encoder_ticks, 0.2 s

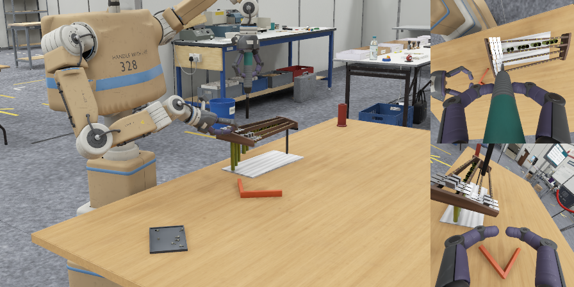R joints 22 15 -53 110 -17 -43 94, 405 64 187, 56 71 -43, 82 -37 45, 10, tips 0 -14 130, 0 13 130. L joints 130 25 -117 98 -72 35 44, 398 216 338, -1 -6 -100, 46 89 -6, 24, tips 0 22 130, 0 -19 130. Torso joints 541. Base. Camera 1088 -1553 640, -40 87 -27, 91 41 -3
2300,2214,1443,3297,1857,1558,3123,10,0,-14,130,0,13,130,3523,2335,715,3168,1223,2445,2545,24,0,22,130,0,-19,130,541,0,0,2048

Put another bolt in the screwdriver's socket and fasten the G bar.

2376,2345,1470,3332,1679,1649,3117,10,0,-14,130,0,13,130,3560,2314,704,3203,1214,2451,2598,9,0,8,123,0,2,118,541,0,0,2048
